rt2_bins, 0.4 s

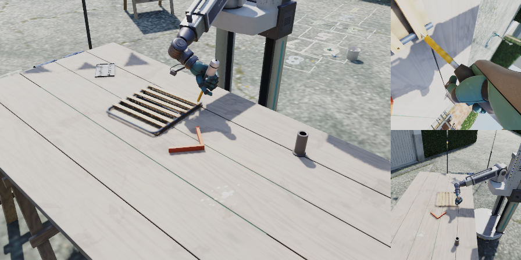R 535 332 116, 44 81 -38, -87 27 -42, 0, tips 37 65 101, 19 31 75, 5 29 74, -9 25 73, -21 28 73. Base. Camera 1573 1208 853, -61 -56 -56, -68 73 1

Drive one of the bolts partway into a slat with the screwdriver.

0 127 129 127 128 128 128 255 128 128 128 128 128 128 129 127 128 128 128 128 128 128 128 128 128 128
